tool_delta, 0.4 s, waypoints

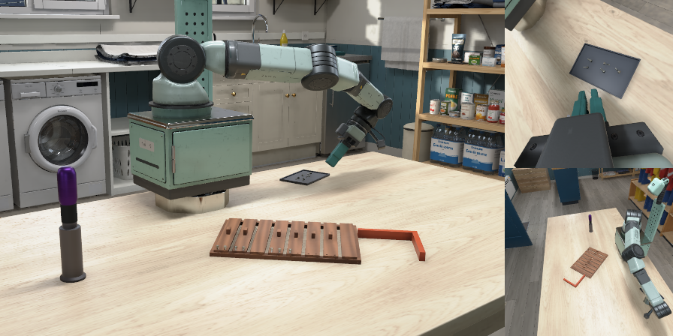R 246 424 1830, -61 77 -20, -6 21 98, 10. Camera 1243, 0 24 97, 100 -1 0

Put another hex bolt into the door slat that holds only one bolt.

R543564535512498447500
